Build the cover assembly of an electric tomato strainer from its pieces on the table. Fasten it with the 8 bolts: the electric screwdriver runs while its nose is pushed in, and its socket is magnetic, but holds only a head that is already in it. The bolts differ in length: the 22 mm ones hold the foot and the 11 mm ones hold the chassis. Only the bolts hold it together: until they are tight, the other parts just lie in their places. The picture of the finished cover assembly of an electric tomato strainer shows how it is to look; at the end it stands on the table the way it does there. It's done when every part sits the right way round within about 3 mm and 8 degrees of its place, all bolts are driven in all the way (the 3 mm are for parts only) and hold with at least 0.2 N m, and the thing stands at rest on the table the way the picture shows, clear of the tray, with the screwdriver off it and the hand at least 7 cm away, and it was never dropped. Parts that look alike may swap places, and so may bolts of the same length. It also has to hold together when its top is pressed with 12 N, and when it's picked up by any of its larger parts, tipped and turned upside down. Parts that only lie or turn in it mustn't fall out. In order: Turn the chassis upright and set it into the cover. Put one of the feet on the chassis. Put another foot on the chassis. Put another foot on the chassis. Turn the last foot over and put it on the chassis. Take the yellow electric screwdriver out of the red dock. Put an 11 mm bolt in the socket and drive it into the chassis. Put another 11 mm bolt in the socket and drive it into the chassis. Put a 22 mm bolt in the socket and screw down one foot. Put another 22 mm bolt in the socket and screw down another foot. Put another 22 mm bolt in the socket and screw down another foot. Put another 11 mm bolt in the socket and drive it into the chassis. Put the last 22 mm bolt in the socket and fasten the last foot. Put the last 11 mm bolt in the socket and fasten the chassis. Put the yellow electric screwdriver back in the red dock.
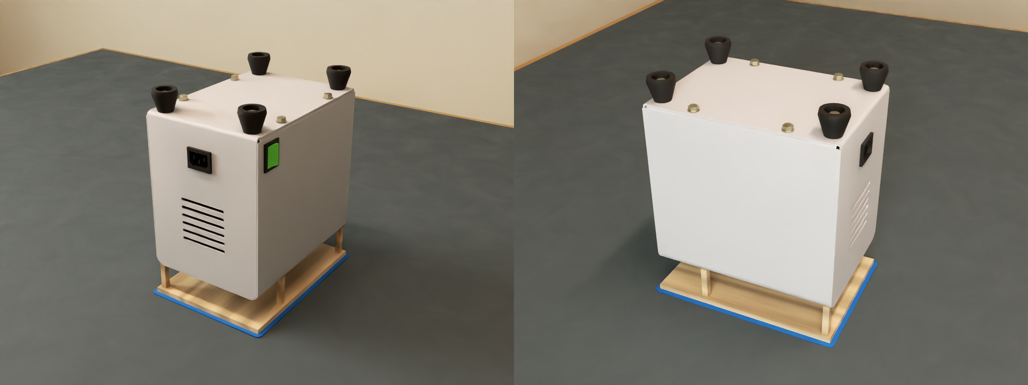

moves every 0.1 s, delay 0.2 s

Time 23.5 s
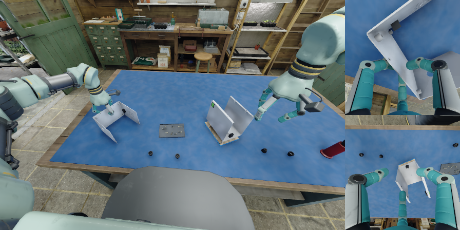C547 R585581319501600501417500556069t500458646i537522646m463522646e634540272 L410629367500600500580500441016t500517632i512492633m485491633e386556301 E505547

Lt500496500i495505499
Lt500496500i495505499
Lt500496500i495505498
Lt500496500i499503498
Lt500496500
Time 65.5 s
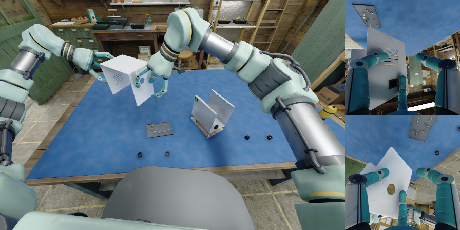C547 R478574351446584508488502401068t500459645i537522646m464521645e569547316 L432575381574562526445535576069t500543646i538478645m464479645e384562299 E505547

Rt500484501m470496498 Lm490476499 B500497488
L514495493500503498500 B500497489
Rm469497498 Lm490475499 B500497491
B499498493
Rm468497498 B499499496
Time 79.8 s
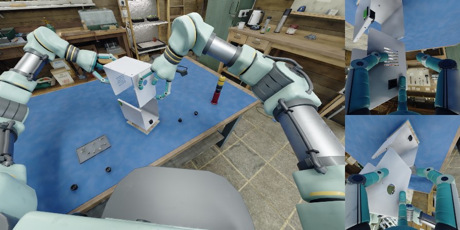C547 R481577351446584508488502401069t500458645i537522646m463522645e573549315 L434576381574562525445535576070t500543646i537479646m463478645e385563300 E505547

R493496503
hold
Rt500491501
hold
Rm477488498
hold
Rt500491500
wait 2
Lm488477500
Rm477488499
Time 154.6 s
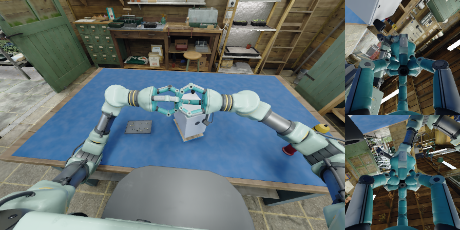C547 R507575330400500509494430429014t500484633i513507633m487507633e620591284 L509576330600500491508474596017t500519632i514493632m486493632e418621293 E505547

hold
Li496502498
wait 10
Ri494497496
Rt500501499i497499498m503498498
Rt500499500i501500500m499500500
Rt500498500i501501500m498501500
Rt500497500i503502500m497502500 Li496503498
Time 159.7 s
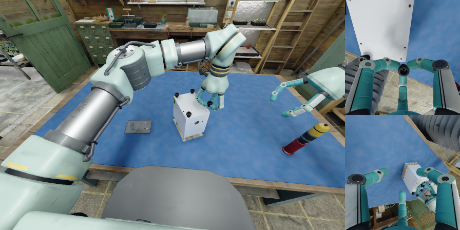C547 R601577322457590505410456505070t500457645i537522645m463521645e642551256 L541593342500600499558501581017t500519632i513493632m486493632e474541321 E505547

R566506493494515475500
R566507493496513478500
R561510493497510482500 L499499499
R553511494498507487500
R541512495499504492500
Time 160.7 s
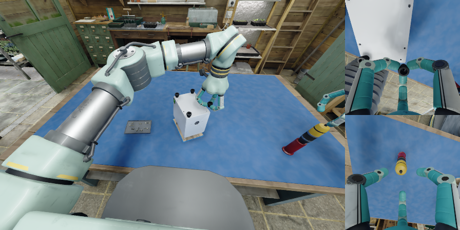C547 R647585318500600500406500534070t500457645i537522645m463521645e643546250 L541593342500600499558501581017t500519632i513493632m486493632e474542321 E505547

hold
R499498499
hold
hold
hold
Lm503501499
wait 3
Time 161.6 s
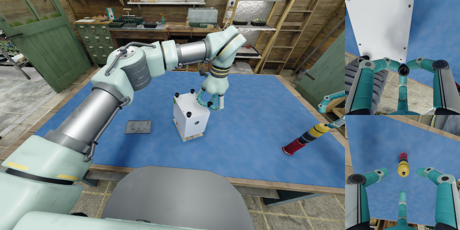C547 R648586318501600500406501534070t500457645i537522645m463521645e644546250 L541593342500600499558501581017t500519632i513493632m486493632e474542321 E505547

Lm504502498
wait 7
Lm503503498
hold
hold
hold
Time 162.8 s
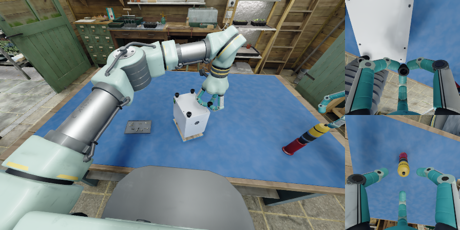C547 R648586318501600500406501534070t500457645i537522645m463521645e644546250 L541593342500600499558501581017t500518632i513493632m486493632e474542321 E505547

hold
Lm504502498
hold
hold
hold
hold
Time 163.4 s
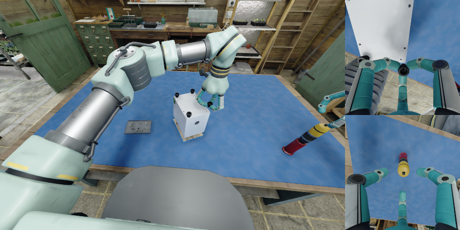C547 R648586318501600500406501534070t500457645i537522645m463521645e644546250 L541593342500600499558501581016t500519632i513493632m486493632e474542321 E505547

hold
hold
hold
Li497502498
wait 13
Li497501498
hold
hold
Li497502498m504503497
hold
hold
hold
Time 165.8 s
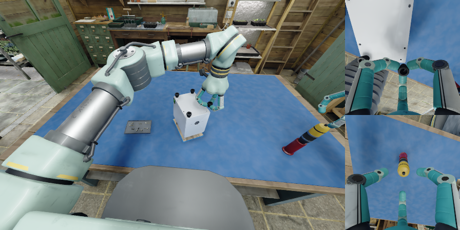C547 R648586318501600500406501534070t500457645i537522645m463521645e644546250 L541593342500600499558501581017t500518632i513493632m486493632e474542321 E505547

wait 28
Lm503503498
hold
hold
hold
hold
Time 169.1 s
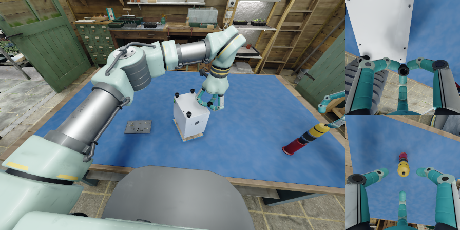C547 R648586318501600500406501534070t500457645i537522645m463521645e644546250 L541593342500600499558501581016t500518632i513493632m486493632e474542321 E505547

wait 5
L498501498
L498504498501500500500
L497509498503500501500
L496513497504500501500
L495515497504500501500m504502498
L495514497
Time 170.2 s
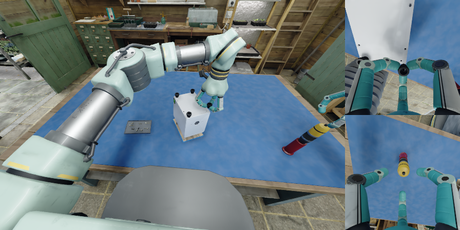C547 R648586318501600500406501534070t500457645i537522645m463521645e644546250 L541595342499600501558500581016t500519632i513493632m486493632e474543322 E505547

L497510498
L498506498
hold
Li498501498m502502498
Lt500500501i501500500m499500500
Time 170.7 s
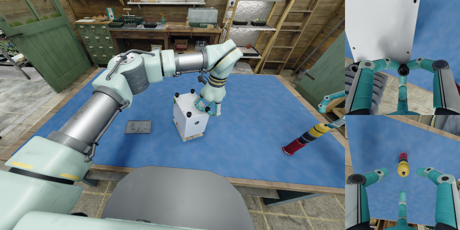C547 R648586318501600500406501534070t500457645i537522645m463521645e644546250 L540600342498600504558498581014t500518632i513494631m487494632e472546323 E505547

Lt500502501i502499501m498498501
Lt500503501i503498501m497498501
Lt500504500i504497501m496497501
Lt500507500i507495501m493496501
Lt500505500m494496500
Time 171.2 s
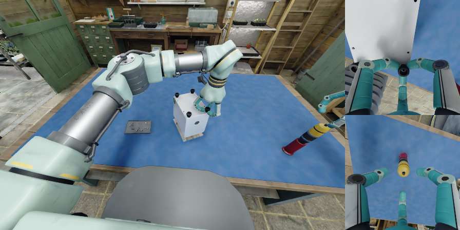C547 R648586318501600500406501534070t500457645i537522645m463521645e644546250 L540601342498600504558498581017t500519632i514493632m486493632e472546323 E505547

Li505497500
hold
Li501499500m499499500
hold
hold
L499498499
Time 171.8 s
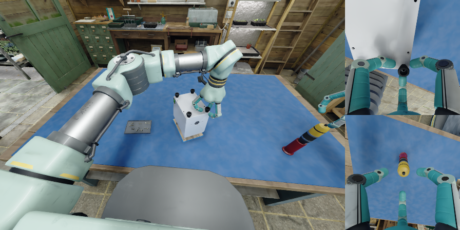C547 R648586318501600500406501534070t500457645i537522645m463521645e644546250 L540601342498600504558498581033t500525632i521488632m479488632e472546323 E505547

L499494499
L499489499
L497478499
L493468498e499483497
Re499497502 L479461496500499500500
L462460493500497500500
L447463491500496500500
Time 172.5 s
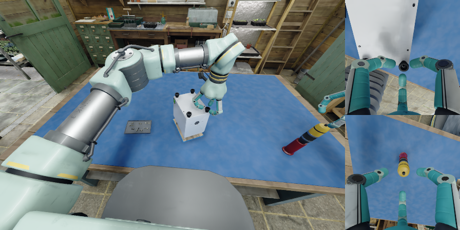C547 R648586318501600500406501534070t500457645i537522645m463521645e643546250 L539595342498600504558498581033t500525632i521488632m479488632e472542322 E505547

L438469490499494499500
L434475490498493499500
L432478491498493500500e438493499
L432481491498493500500
L432484491498492500500
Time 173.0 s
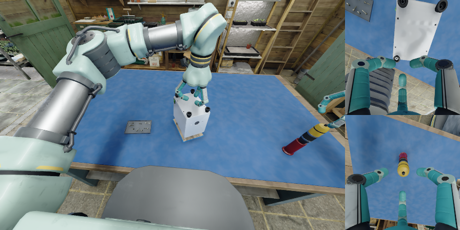C547 R648586318501600500406501534070t500457645i537522645m463521645e644546250 L519581339499600504553497585033t500525632i521488633m479488632e451534323 E505547

L431487490498492500500
L430489489498492500500
L429491488498492500500
L430493489498493500500
L433497490499494500500
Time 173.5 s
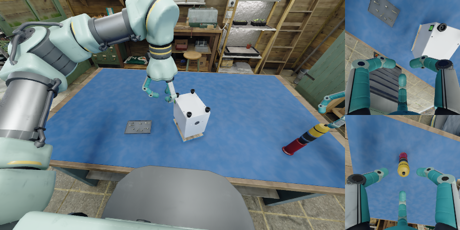C547 R648586318501600500406501534070t500457645i537522645m463521645e644546250 L491575335499600501543499590033t500525632i521488633m479488632e424532320 E505547

L438501490499496500500
L450505491499497500500
L462509493
L476509496
L485508497
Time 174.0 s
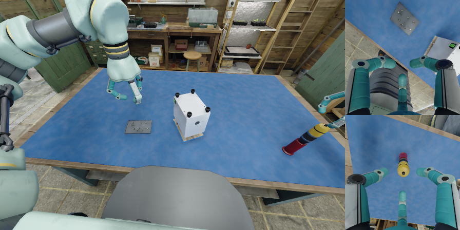C547 R649586318501600500406501534070t500457645i537522645m463521645e644546250 L464574331500600500536500593033t500525632i521488633m479488632e400533309 E505547

L492505498
hold
hold
hold
hold
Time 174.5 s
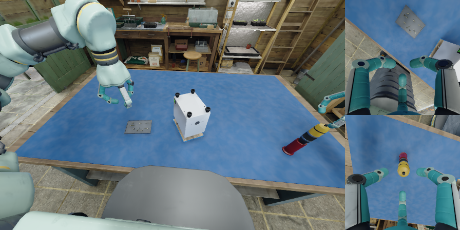C547 R649586318501600500406501534070t500457645i537522645m463521645e644546250 L457577330500600499535501594033t500525632i521488633m479488632e394536305 E505547

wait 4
R499499499
R498502499
R498508500499500500500t500504496i496498495m504498495
R498517500497500501500t500505494i496497494m504498494
R498527501496500502500t500505494i496498494m504498494
R498535501497500502500t500504497i499499500m501500500
R498540500498500502500t500505499i493496498m507496498
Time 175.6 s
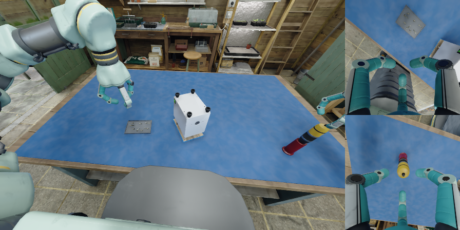C547 R648589319500600499406501534062t500461642i534520642m466519642e644547250 L457577330500600499535501594033t500525632i521488633m479488632e394536305 E505547

R499541498t500511498i485492495m514492495
R499541498t500516495i478488490m522487490
R499536498t500513494i483490491m517490491
R499531499t500492500i508504497m493504497
R500528498t500488501i514507503m485509504
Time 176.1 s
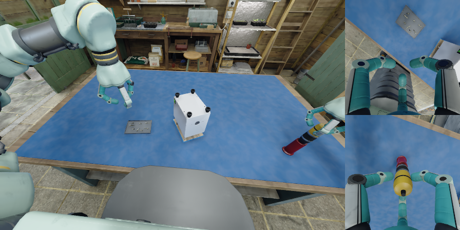C547 R648606319498600495406500534034t500473637i521513636m479512636e644553251 L457577330500600499535501594033t500525632i521488633m479488632e394536305 E505547

R501528499t500488501i517509504m483510505
R500516499500500500500t500495501i509505504m490506504
R499510498t500501500i501501501m498501501
R498507497m502499500
R499508497
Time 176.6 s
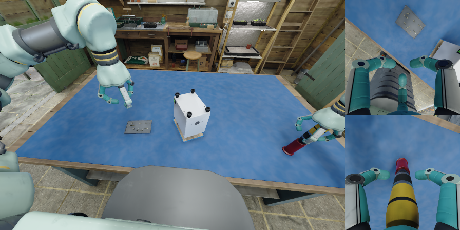C547 R648617319498600496406499534061t500462637i534519637m466519637e644557250 L457577330500600499535501594033t500525632i521488633m479488632e394536305 E505547

R500509498i499499500
Rt500502498i495497495m505497495
R500508498t500511495i489493495m511494495
Rt500511496i489494496m511494496
Ri491494499m509495498
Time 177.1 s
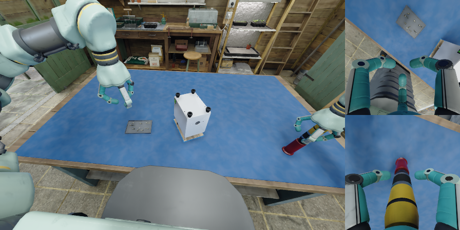C547 R648617319498600496406499534055t500465637i531518636m469518637e645557251 L458577330500600499535501594033t500525632i521488633m479488632e395536306 E505547

Rt500499501i499499499m501499499
Ri494496496m505497496
Rt500505498i487493491m511493492
Rt500511495i483490487m516491488
Ri484491488m513493491
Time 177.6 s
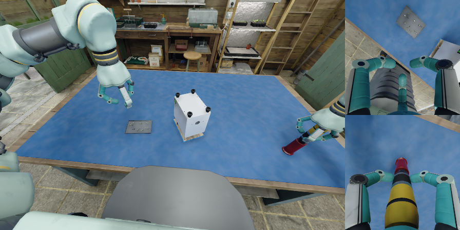C547 R648617319498600496406499534036t500471635i522513632m479512632e645557251 L458577330500600499535501594033t500525632i521488633m479488632e395536306 E505547

Rt500514491i479488487m517490490
Rt500514490
hold
hold
hold
hold
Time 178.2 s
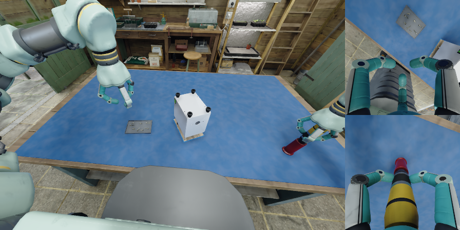C547 R648617319498600496406499534031t500472634i521511632m483509630e645557251 L458577330500600499535501594033t500525632i521488633m479488632e395536306 E505547

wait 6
R502506497
R502502497
R502496497
R502488497
R501477497m518491489
R500465497i479488485m518490488
R499455497
R497450498
